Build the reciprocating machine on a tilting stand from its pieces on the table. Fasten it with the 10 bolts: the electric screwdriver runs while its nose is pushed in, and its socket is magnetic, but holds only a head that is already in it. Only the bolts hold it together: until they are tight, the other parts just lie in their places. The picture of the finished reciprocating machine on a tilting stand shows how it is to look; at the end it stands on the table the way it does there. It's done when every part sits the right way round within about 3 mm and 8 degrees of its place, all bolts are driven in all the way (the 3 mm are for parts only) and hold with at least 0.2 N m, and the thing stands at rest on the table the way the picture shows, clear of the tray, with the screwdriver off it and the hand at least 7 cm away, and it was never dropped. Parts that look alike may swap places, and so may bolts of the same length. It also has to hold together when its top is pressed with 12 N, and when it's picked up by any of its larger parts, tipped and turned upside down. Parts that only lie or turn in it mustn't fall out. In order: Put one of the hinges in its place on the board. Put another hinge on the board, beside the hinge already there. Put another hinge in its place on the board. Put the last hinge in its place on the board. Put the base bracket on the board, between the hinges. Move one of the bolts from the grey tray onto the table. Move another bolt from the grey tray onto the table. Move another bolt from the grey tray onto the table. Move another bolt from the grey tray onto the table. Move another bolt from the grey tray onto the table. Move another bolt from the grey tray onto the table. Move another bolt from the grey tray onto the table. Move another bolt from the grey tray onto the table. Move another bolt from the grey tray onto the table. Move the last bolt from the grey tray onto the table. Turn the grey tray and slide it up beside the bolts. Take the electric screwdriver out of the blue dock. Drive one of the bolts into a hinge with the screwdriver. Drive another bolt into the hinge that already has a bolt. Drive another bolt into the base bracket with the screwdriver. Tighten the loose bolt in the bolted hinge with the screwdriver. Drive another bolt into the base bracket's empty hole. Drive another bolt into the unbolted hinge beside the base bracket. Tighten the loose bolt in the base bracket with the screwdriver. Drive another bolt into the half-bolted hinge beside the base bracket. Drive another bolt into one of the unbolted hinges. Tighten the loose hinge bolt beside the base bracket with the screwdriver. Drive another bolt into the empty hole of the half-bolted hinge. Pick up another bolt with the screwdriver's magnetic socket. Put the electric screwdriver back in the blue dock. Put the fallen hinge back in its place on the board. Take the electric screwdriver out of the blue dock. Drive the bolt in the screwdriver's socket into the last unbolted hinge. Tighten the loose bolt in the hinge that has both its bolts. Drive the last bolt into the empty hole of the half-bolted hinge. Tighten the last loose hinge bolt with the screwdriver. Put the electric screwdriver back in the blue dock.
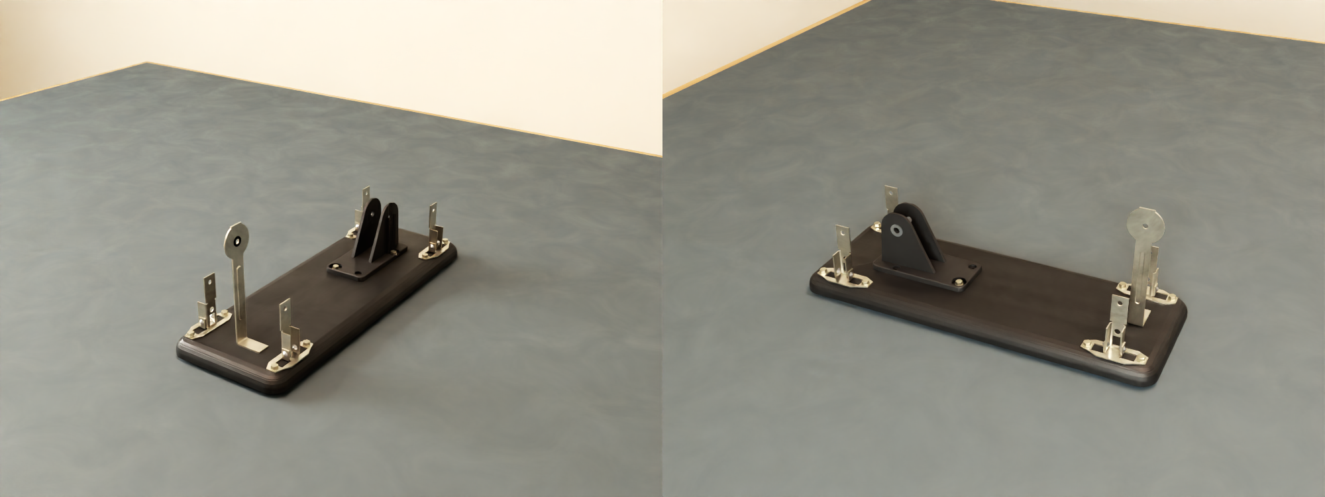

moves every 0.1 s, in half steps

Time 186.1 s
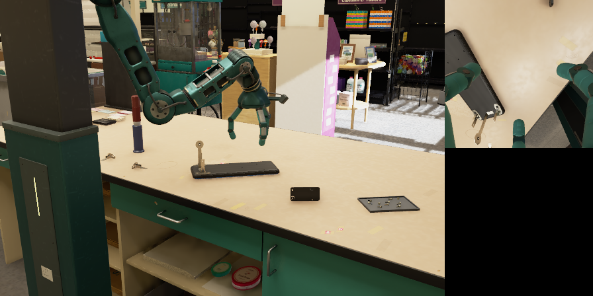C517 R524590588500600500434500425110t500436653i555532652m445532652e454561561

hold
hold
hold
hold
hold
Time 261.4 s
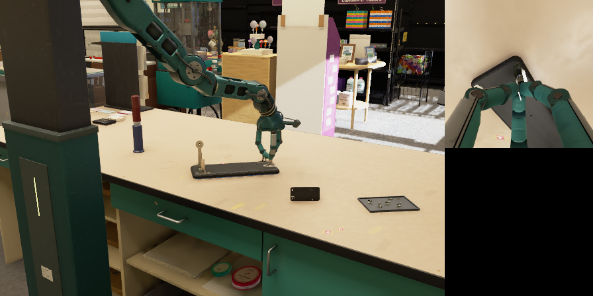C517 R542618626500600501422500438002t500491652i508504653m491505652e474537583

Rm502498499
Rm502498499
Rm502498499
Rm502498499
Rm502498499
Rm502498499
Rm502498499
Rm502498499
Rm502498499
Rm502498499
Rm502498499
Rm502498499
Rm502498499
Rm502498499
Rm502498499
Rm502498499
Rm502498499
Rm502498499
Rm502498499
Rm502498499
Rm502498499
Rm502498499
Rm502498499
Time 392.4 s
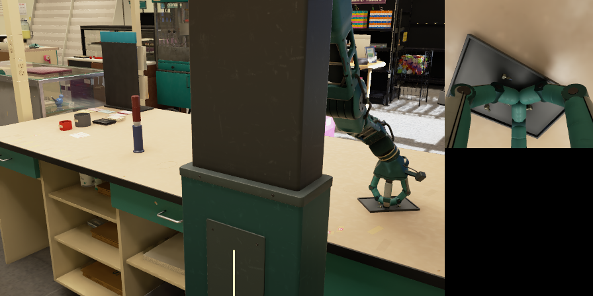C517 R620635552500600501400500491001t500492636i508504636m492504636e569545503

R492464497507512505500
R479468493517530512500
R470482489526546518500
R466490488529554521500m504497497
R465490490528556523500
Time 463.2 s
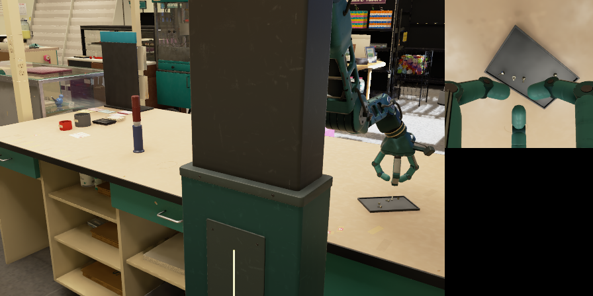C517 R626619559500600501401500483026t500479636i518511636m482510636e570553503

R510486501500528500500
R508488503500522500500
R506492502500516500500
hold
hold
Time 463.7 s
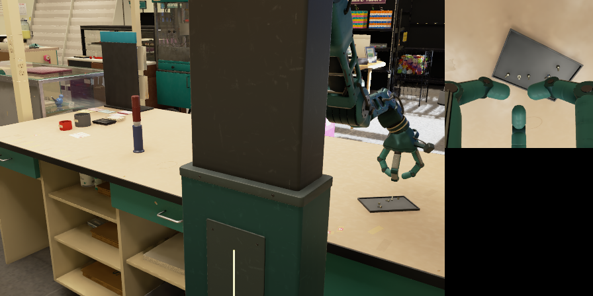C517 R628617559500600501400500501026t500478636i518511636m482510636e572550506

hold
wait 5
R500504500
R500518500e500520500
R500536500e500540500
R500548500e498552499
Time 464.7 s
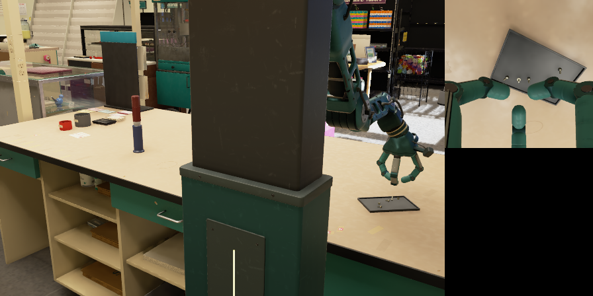C517 R628621559500600501400500501026t500478636i518511636m482511636e572554506

R500546500e500550500
R500540500e500544500
R500524500
hold
hold
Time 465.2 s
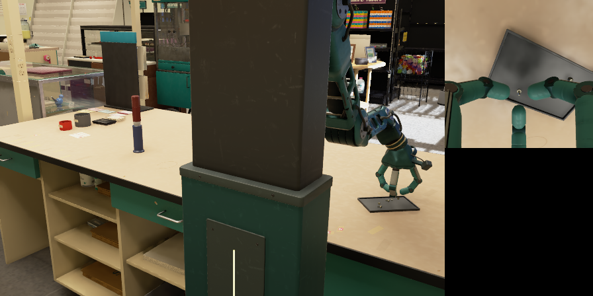C517 R628629559500600501400500501026t500478636i518511636m482511636e572562506

hold
hold
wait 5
R498508499
R498520499
R498528499498500499500
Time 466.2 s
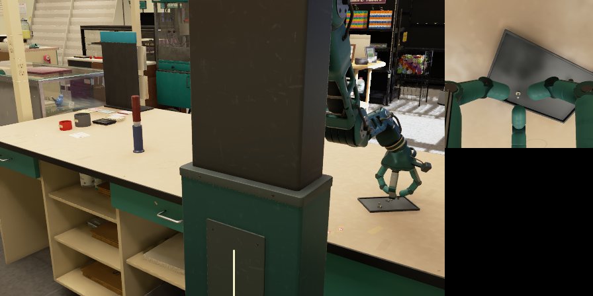C517 R628631559500600501400500500026t500478636i518511636m482511636e572562506

R500526500
R500518500
R500508500
hold
hold
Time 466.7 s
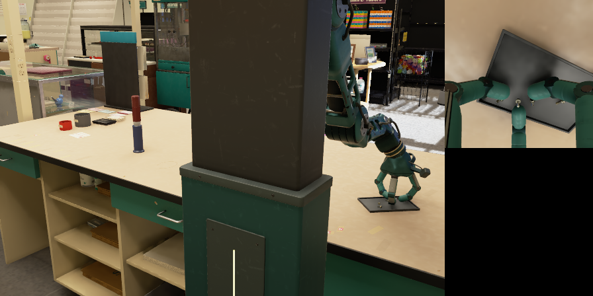C517 R628635559500600500400500501026t500478636i518511636m482510636e573561508

Rm499501501
hold
Rm499501502
hold
Rm498501502
R503504497
R505504493
R505502491
R505500493
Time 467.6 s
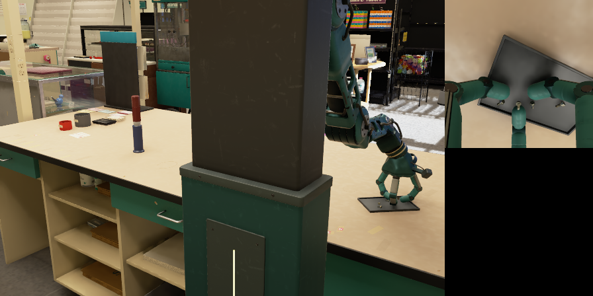C517 R629635558500600500400500500027t500478636i518511636m481511637e573561507

R505498493
R505496493
R503496492
R502494494m501500499
R501478496
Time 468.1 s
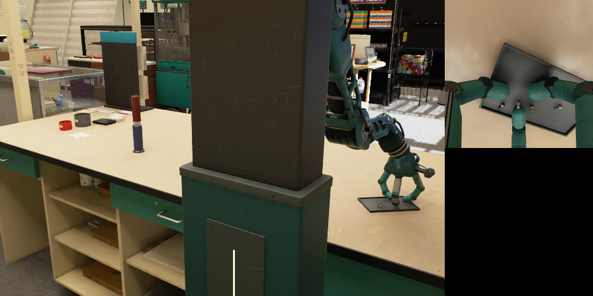C517 R630633556500600500400500501027t500478636i518511636m481511637e573562505

R500458500
R497450503
R495456507
R498474506
hold
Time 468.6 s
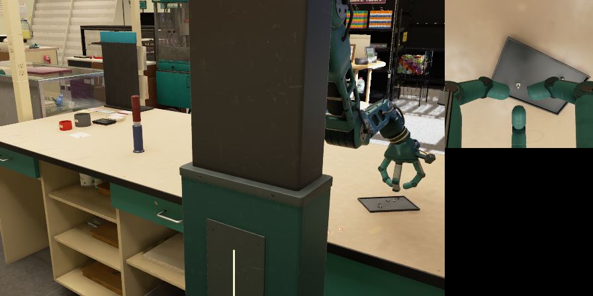C517 R629624557500600500400500501027t500478636i518511636m481511637e572563505

R500500500
hold
hold
hold
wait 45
R503498503502498501500t500505500i496498500m504497500
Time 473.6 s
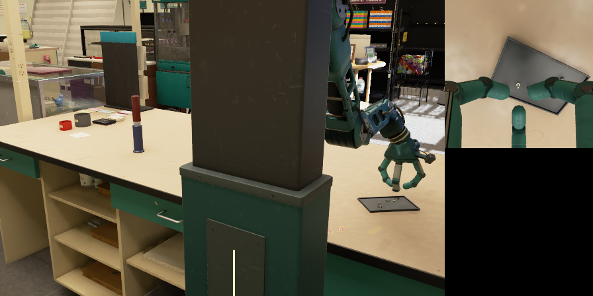C517 R629624557500600500400500500026t500479636i518511636m481511637e572563505

R507492509502490501500
R511486517504480501500i496498500m504497500
R513482524506474502500t500500499i499499499m502499499
R512486521506476502500t500504497i493496495m507496495
R508500513504482501500t500509494i488493491m512493491
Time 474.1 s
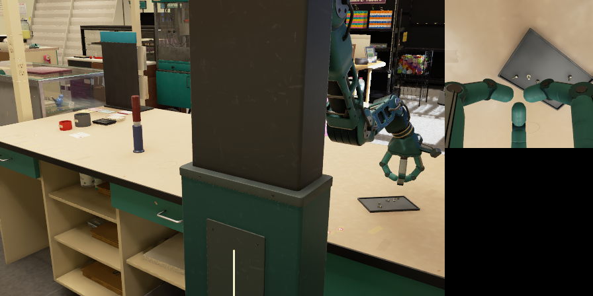C517 R632620562498600504402499482012t500485634i512507634m488507634e574562505

R504510508502490501500t500510494i486492490m514492490
Rt500507497i491495495m509495495
Rt500495505i506503506m494503506
R500500500
hold
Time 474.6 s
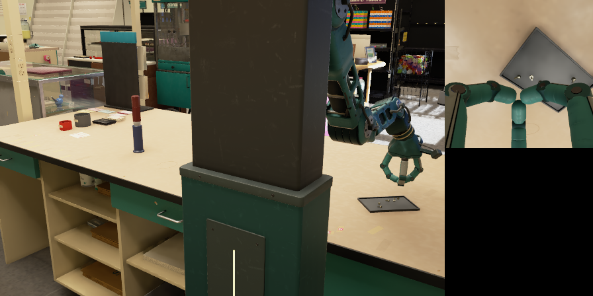C517 R632622563498600504402499479009t500486635i511506635m489506636e575561505

hold
hold
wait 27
R500506500
R500522500
R500538500
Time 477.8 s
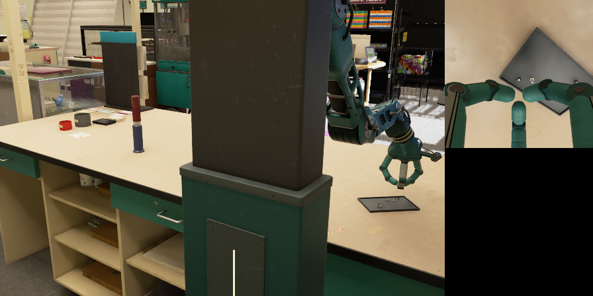C517 R632625563498600504402499480012t500485636i512507636m488507637e575561506

R500548500
R500548500
R500542500501500498500
R499530502
R499514502
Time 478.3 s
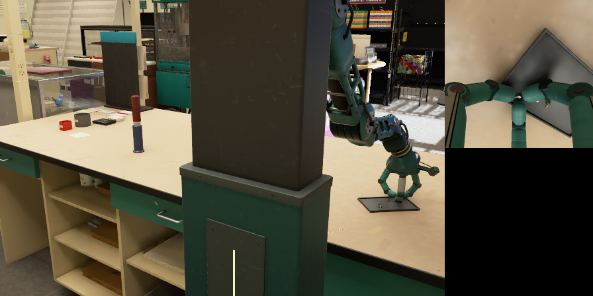C517 R632635563499600505402500479011t500485636i512507636m489507635e576559507

hold
Rm498501502
Rt500501500i499500500
Rt500505500i496498500m502499502
hold
Rt500504500i496498500m502499502
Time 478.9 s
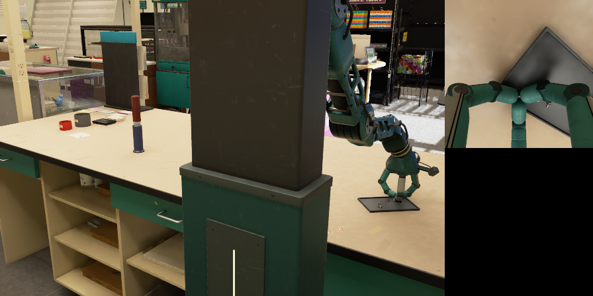C517 R632635563499600505402500479005t500490636i509505636m490505635e576559507

Rt500504500i496498500m503499502
Rt500504500i496498500
Rt500502500i498499500m503498501
R499508496t500501499i498499498m500500501
Rt500502497i496498496m502499498
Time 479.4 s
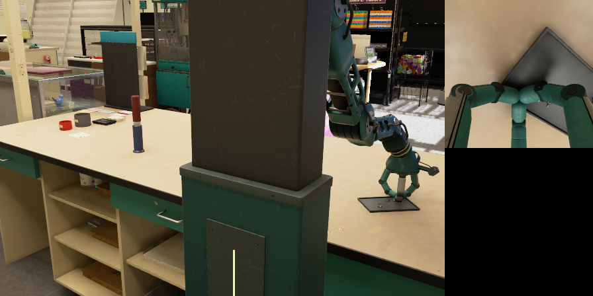C517 R632635563499600505402500479002t500492637i508504637m492505635e576559507

hold
Rt500503498
Rm502499500
R498500495i496498498
R497486497e499488497
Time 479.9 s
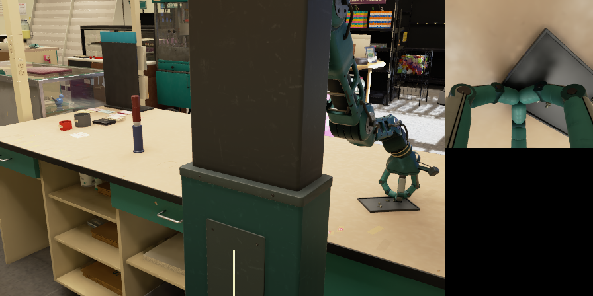C517 R632634563499600504402500480001t500492636i507504637m491505635e576560507

R499468497t500502499m503498500e500468500
R502450501m504498498e502448501
R500442500e502440501
R500440500i496498497m503498498e500436500
R498442499i496498497e500432500
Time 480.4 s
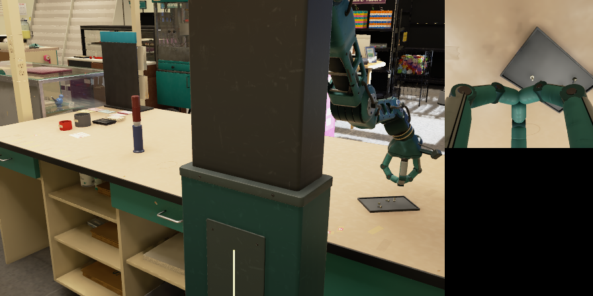C517 R632620563498600504402499480001t500492636i507504637m491505636e576549507

R498450499i496498497e500434500
R498462499i496498497e500442500
R499478497i496498497e500456500
Rt500501500i496498497
Ri496498497
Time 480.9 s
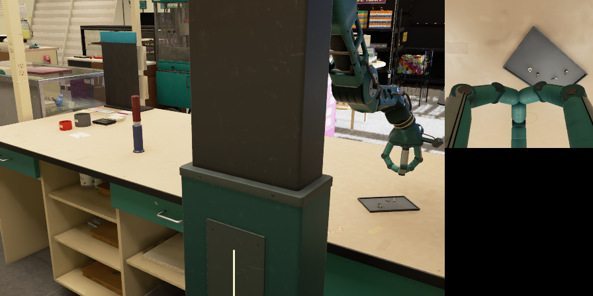C517 R632614563499600504402500480001t500492636i507504637m491505636e576538507

Ri496499497
Ri496499497m504498497
Ri496499497
Ri496499497
Ri496499497
Ri496499497
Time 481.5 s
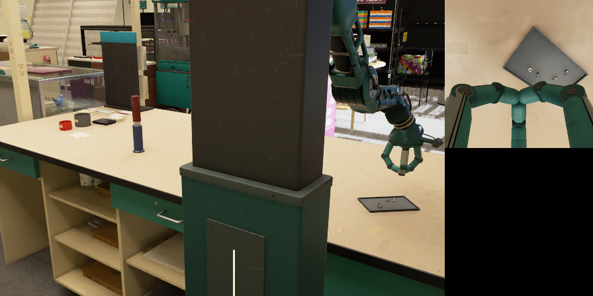C517 R632614563499600504402499480001t500492636i507504637m491505635e576538507

Ri496499497
Ri496499497
R492502497500504500500t500502499i494498496m505497497
R477506494500512500500i494498495m505497496
R459510490500522500500t500503498i494498495
R444516484498530499500i494498496
R436518482497534501500i494498496
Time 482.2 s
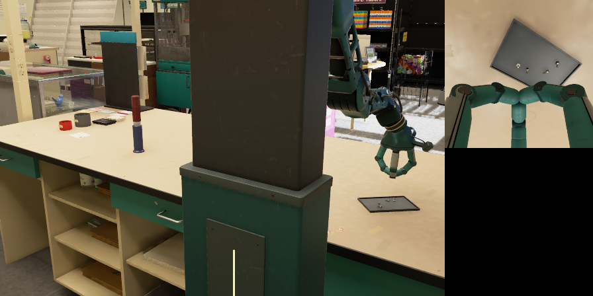C517 R626615561499600505400500491001t500492636i507504637m491505635e570542505

R433520480497536501500i494498496
R433520480497536501500i494498496
R433520480497536501500i494498496
R433518480499536502500i494498496
R435518481500536500500t500502499i494498496
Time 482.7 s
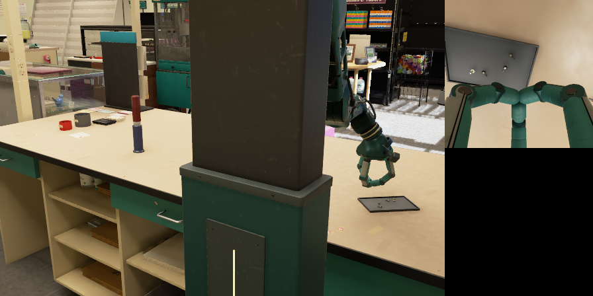C517 R606621555500600503404499528001t500492636i507504637m491505635e560547501

R433520479497536501500i494498496m506497496
R433520480497536501500i494498496
R432520482497536501500i494498496
R432520482497536501500i494498496
R433520480499536502500i494498496
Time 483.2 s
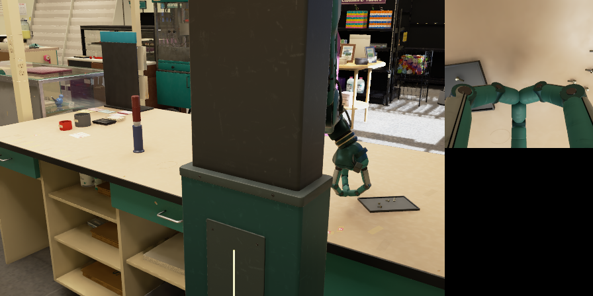C517 R588626550501600502419500558000t500492636i507504637m492505635e553550499

R433518480499536502500i494498496
R434516483499536504500i494498496
R436518484497536503500i494498496
R446518485497530501500i494498496
R460518488499522502500i494498496
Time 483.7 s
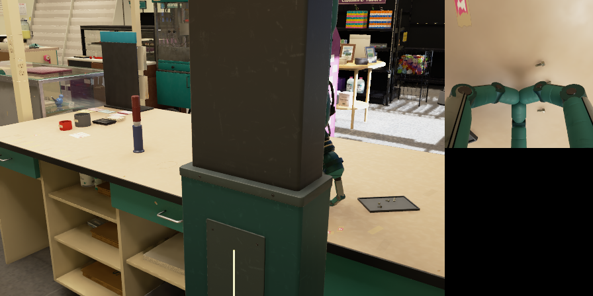C517 R572631545501600500439500580000t500492636i507504637m492505635e548551498

R475520491499514502500i494499496
R491524497i494499496
R497520501i494499496
Ri494499496
Ri494498496
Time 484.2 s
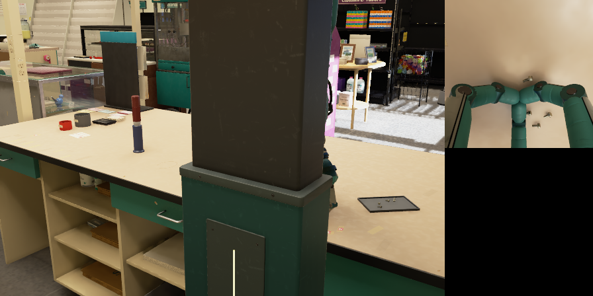C517 R568635544501600500447500584000t500492636i507504637m492505634e548550500

Ri494498495
Ri494498495
Ri494498495
Ri493498495
Ri493498495
Ri493498495
Ri493498495
Ri493498495
Ri493498495
Ri493498495
Ri493498495
Ri493498495
Ri493498495
Ri493498495
Ri493498495m504498498
Ri493498495
Ri493498495
Ri493498495
Ri494498495
Rt500501500i497499498m502499499
Rt500499500i501500500m500500501
Rm499501500
Rt500498500i502501500m498501500
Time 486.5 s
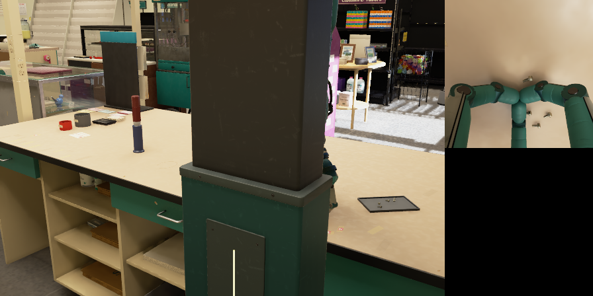C517 R568635544500600500446500584002t500491636i508505637m492505634e548550500

Rt500497500i502501500m497502500
Rt500495500i504502500m496502501
Ri505503500m495503501
Ri505503501
Rm497502501
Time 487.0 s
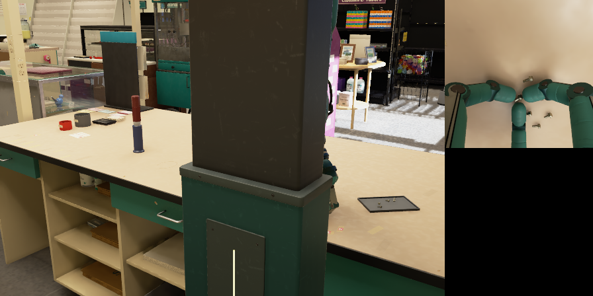C517 R568636544500600500446500584013t500486636i513507636m487508635e548550500

Rt500498500i504502501m499500500
R502486501503502499500t500497500i505503501m500500501
R502464501505506498500
R511462500513520492500i501500500m500500501
R521474501526538486500i498499499
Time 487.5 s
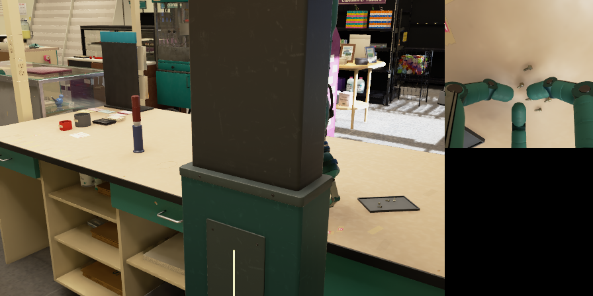C517 R570630544505600507455496589018t500483636i517510637m486508636e547552495

R527484503533550484500
R528486504534554482500
R528488506534554482500
R526488505534554482500
R526488505533556484500
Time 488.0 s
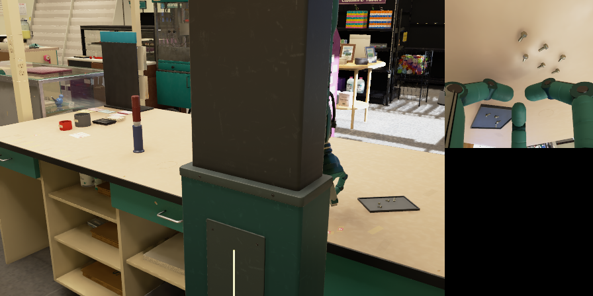C517 R578626546530591529500469595017t500483636i515509636m486508636e546555484

R528486506533558486500
R529486508532558488500
R529486508532558488500
R527488507529558489500
R525488509531558492500
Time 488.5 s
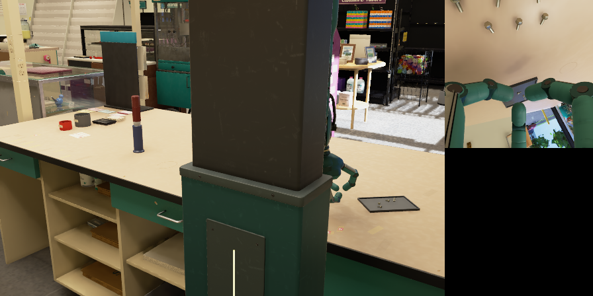C517 R586622549556577530541442570017t500483636i515509636m486508636e546556480

R526488509530560494500
R527488507529560495500
R529488508529560497500
R529488508527560497500
R528486510526560499500
